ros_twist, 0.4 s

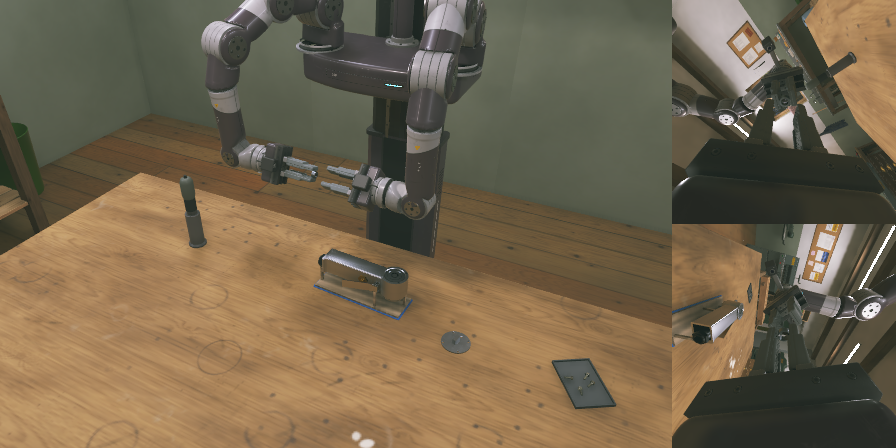R 362 -48 230, 1 100 -2, -40 2 92, 16. L 362 8 231, -1 -100 -1, 73 -1 -68, 29. Base. Camera 1330 563 861, -72 -40 -56, -48 88 -1

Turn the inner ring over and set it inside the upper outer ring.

right_twist: {linear: {x: 0.000, y: 0.005, z: 0.002}, angular: {x: 0.03, y: 0.02, z: 0.02}}
right_gripper: {position: 0.000}
left_twist: {linear: {x: 0.000, y: 0.000, z: 0.000}, angular: {x: 0.00, y: 0.00, z: 0.00}}
left_gripper: {position: 0.029}
cmd_vel: {linear: {x: 0.000, y: 0.000}, angular: {z: 0.000}}
